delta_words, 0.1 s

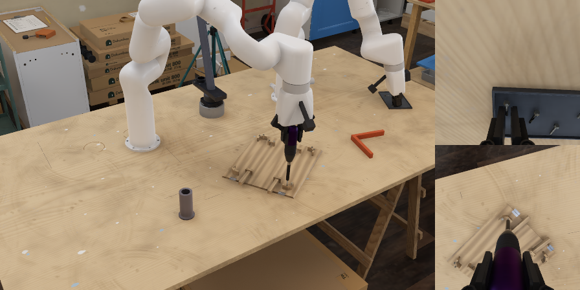R 215 770 1260, 1 100 1, -95 1 -32, 35. L 722 950 1818, 26 97 2, -8 0 100, 7. Camera 983, 0 54 84, 100 0 0

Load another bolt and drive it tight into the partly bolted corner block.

R right 0 close 34 L down 1 near 1 tipaway 0 open 2
